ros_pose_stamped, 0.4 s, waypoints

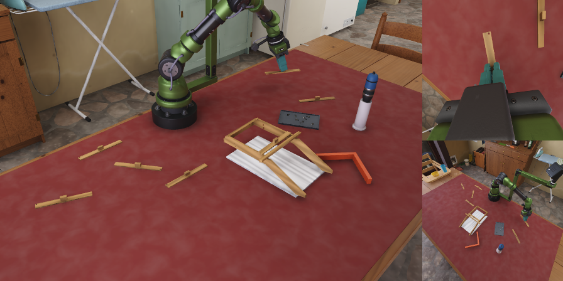R 115 494 92, 18 31 -94, 86 -51 0, 7. Camera 985 -755 771, -59 56 -58, 69 73 1
pose: {position: {x: 0.1152, y: 0.4944, z: 0.0919}, orientation: {x: -0.856, y: -0.485, z: -0.155, w: 0.090}}
gripper: {position: 0.0068}

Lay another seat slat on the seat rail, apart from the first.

pose: {position: {x: 0.1557, y: 0.4052, z: 0.1225}, orientation: {x: -0.953, y: -0.248, z: -0.170, w: 0.046}}
gripper: {position: 0.0045}
